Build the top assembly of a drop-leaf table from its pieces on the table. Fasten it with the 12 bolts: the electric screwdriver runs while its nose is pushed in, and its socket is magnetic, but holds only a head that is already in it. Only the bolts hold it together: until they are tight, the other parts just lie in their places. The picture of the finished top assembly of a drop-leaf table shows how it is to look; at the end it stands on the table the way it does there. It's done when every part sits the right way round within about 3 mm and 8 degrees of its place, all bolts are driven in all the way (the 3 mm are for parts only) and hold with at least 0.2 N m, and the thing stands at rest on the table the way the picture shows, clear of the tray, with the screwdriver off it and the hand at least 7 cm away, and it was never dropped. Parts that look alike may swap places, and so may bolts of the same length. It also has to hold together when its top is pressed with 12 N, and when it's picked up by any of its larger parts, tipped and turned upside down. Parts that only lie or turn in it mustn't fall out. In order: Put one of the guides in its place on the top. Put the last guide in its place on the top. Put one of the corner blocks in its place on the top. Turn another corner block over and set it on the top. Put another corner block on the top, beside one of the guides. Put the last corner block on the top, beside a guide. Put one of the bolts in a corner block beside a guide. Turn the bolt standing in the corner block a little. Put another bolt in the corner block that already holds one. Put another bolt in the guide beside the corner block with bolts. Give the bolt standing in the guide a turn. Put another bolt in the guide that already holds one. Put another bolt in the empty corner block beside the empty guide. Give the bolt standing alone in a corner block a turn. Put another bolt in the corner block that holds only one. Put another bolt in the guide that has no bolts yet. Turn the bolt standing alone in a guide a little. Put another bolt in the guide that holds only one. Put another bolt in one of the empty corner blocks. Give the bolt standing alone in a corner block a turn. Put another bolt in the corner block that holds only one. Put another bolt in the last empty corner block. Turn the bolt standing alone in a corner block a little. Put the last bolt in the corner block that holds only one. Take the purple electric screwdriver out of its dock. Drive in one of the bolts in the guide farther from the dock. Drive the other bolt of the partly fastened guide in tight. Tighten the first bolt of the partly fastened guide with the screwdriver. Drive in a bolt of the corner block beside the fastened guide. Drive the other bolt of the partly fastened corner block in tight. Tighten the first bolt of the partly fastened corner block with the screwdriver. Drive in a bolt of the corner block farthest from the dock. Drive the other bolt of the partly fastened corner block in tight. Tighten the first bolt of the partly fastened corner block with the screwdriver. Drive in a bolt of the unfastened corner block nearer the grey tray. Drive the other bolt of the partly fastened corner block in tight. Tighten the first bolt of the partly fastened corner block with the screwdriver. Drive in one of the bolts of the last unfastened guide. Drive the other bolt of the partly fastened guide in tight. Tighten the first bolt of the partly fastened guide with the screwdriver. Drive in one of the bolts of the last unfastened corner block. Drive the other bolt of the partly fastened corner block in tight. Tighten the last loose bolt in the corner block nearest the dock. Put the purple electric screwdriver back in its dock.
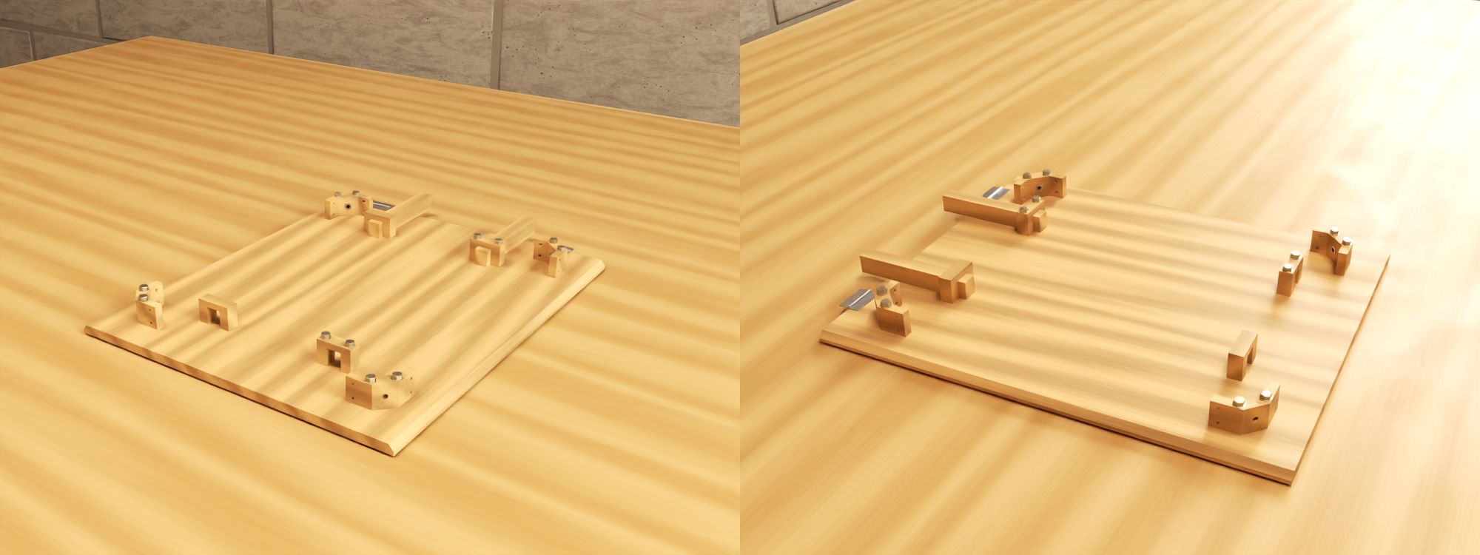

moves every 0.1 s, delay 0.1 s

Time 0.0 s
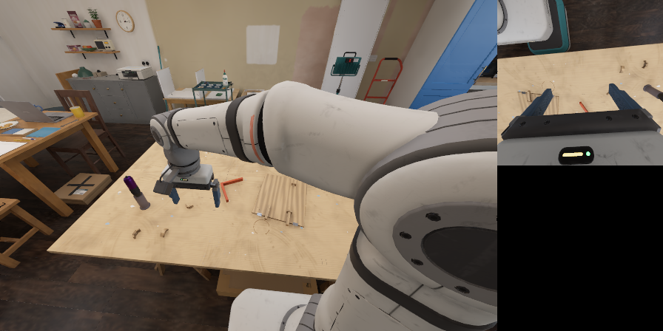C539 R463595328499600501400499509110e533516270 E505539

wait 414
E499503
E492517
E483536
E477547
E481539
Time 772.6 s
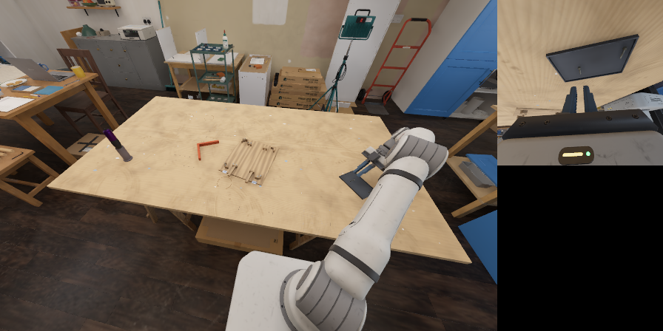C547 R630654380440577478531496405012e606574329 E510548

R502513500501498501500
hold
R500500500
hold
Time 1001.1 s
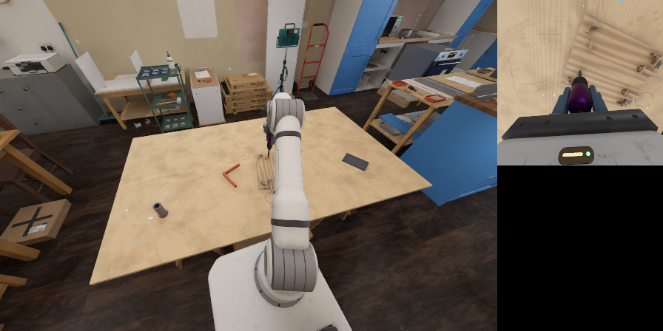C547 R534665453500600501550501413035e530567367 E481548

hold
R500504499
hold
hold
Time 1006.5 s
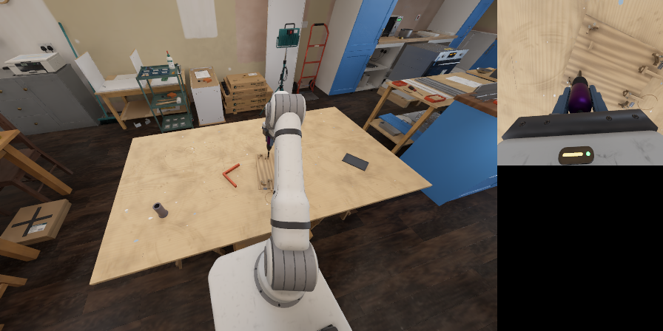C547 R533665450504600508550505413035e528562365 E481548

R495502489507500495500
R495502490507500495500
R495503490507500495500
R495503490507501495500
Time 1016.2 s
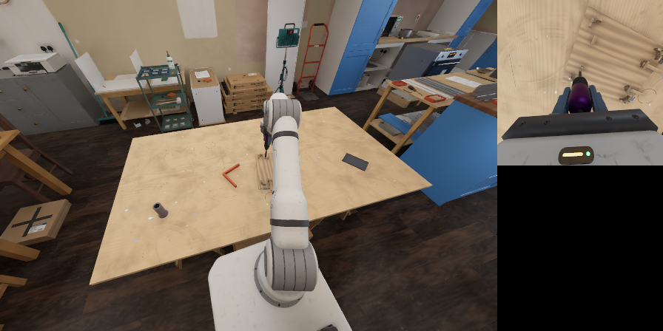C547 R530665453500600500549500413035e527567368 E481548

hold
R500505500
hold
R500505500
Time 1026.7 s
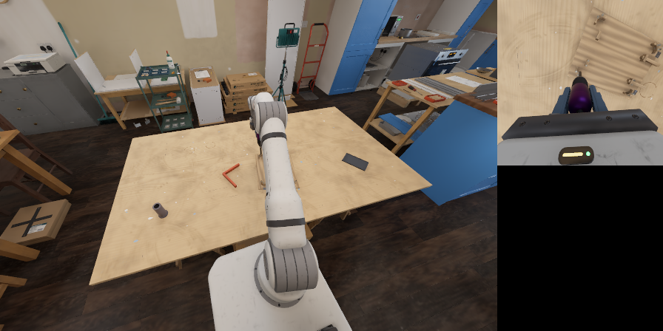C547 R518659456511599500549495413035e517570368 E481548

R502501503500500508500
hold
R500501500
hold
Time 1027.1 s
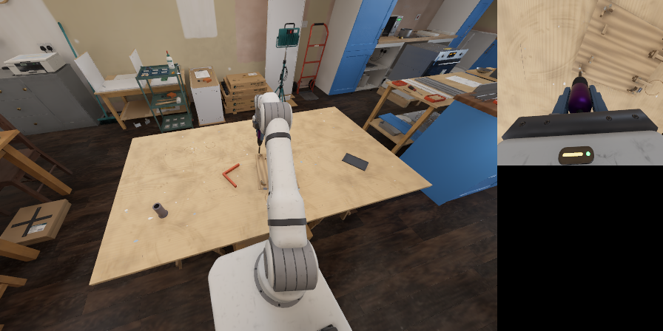C547 R519660457501600500549500413035e521570369 E481548

hold
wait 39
R502499500
R505501502
R507502503
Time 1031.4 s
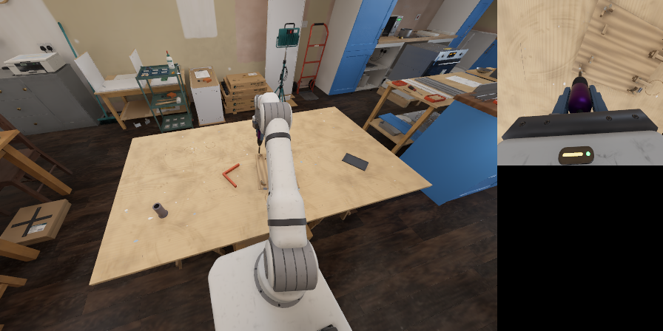C547 R519660458501600500549500413035e521571369 E481548

R506502503
R503502501
R501501500
R500501500
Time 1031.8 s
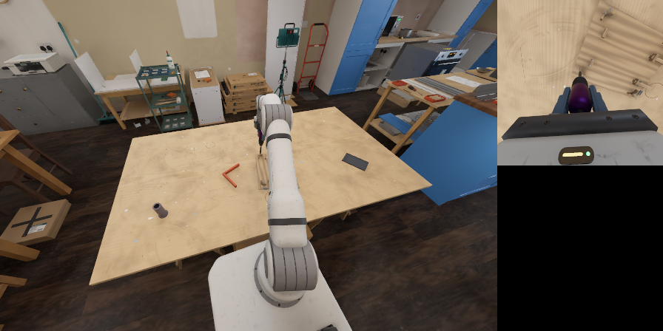C547 R521661459501600500549500413035e522573370 E481548

R500501500
hold
R500500499
R500500499
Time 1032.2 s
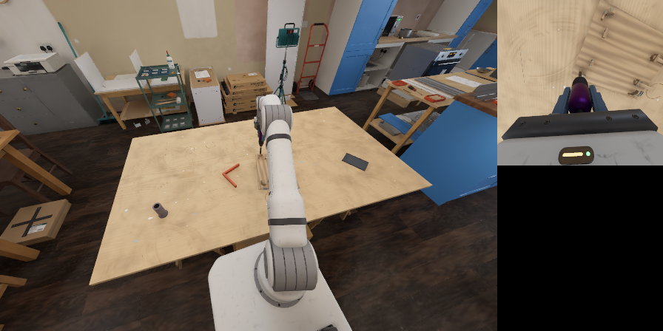C547 R521662459501600500549500413035e522573370 E481548

R500501500
R500501500
R500502499
R500503499
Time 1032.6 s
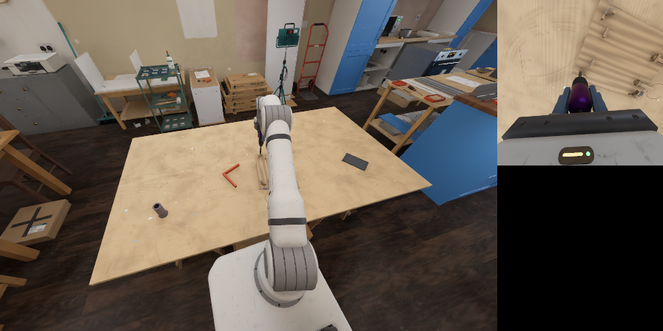C547 R521663459501600501549500413035e522573370 E481548

hold
R500504500
hold
hold
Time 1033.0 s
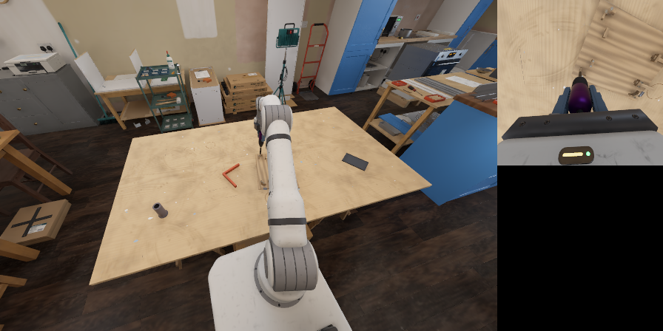C547 R521663459501600501549500413035e522574371 E481548

R500503499
hold
hold
R500503500
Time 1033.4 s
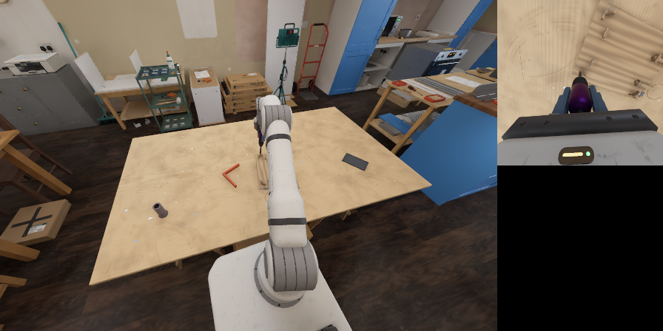C547 R521663459501600501549500413035e522573371 E481548

R500502500
hold
hold
hold
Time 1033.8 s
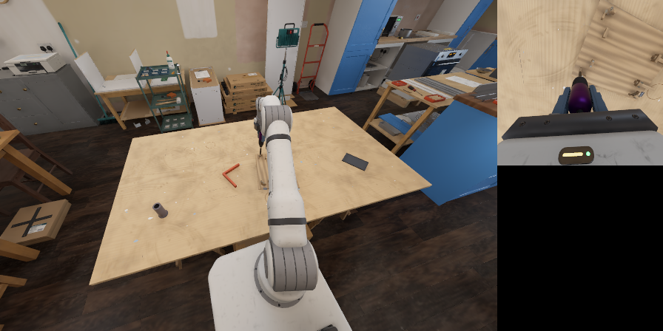C547 R521664459501600501549500413035e522574371 E481548

hold
hold
hold
R500503500
R500504500
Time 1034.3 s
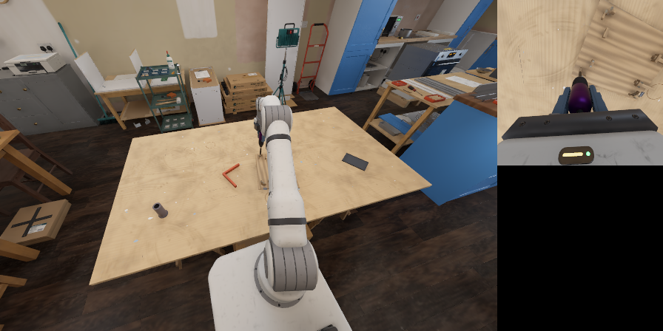C547 R521664459501600501549500413035e522574371 E481548

R500505500
R500505500
R500505500
hold
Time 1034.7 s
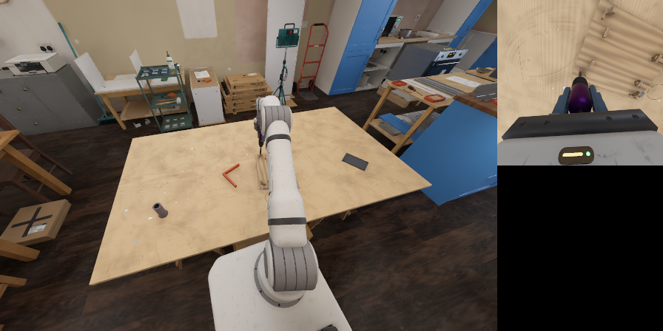C547 R521664459501600501549500413035e522574371 E481548

hold
hold
hold
hold
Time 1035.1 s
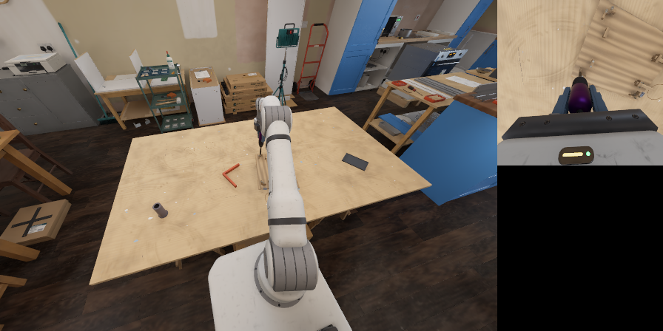C547 R521664459501600500549500413035e522574371 E481548

R500504499
hold
hold
R500505500
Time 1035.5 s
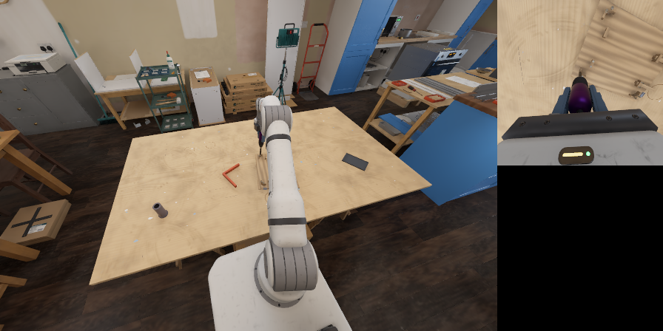C547 R521664459501600501549500413035e522574371 E481548

hold
hold
hold
hold
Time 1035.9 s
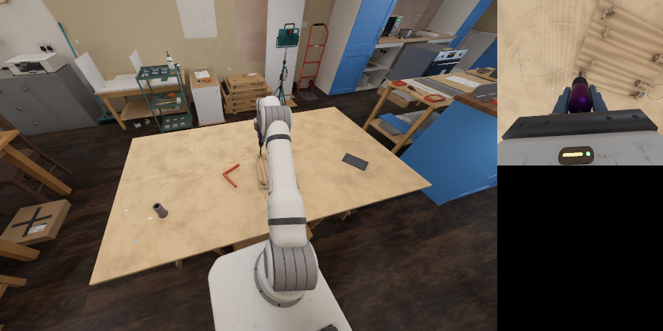C547 R521664459501600501549500413035e522574371 E481548

hold
hold
hold
hold
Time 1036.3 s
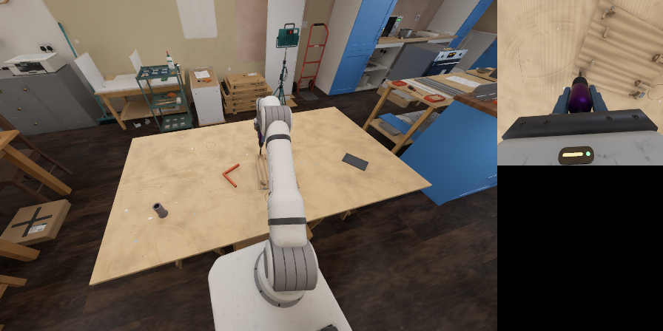C547 R521665459501600501549500413035e522574371 E481548

R500505500
hold
hold
hold
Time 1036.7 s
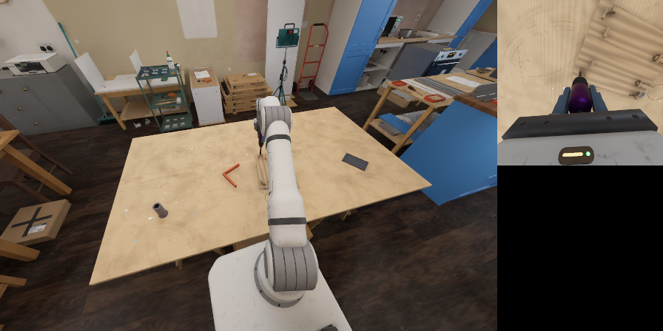C547 R521665459501600501549500413035e522574371 E481548

hold
hold
hold
hold
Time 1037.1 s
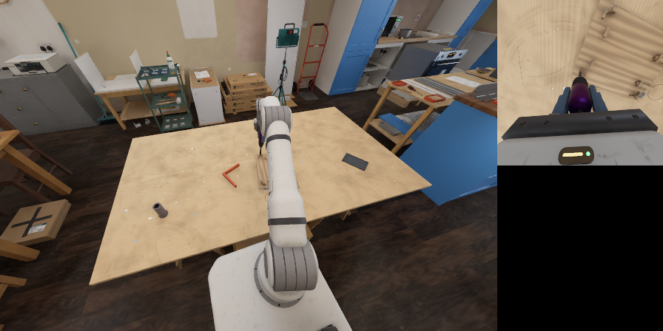C547 R521665459501600501549500413035e522574371 E481548

hold
R500502499
R500501499
R500500500
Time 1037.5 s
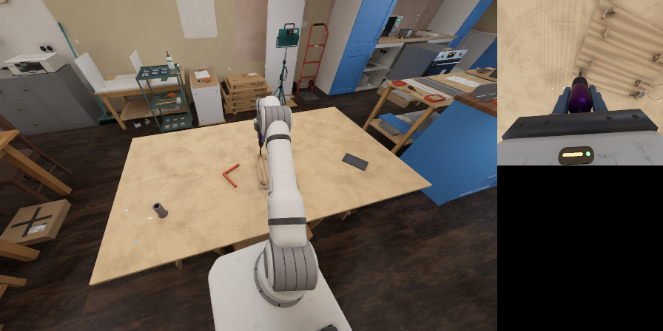C547 R521665459501600501549500413035e522574371 E481548

hold
R500502500
hold
hold
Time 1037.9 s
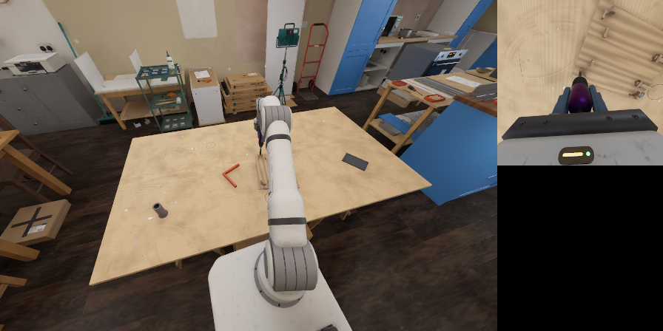C547 R521664459501600501549500413035e522574371 E481548

hold
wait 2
R501501499500500501500
R504501499500500503500
R506500498501500505500
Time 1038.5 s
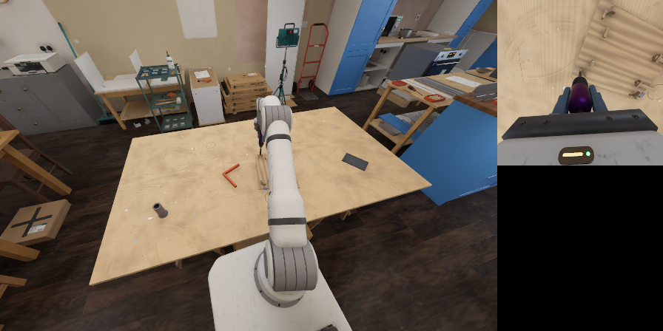C547 R521664459501600501549500413035e523574371 E481548

R509501498501500507500
R510501498501500508500
R511502498501500509500
R512502497501500509500
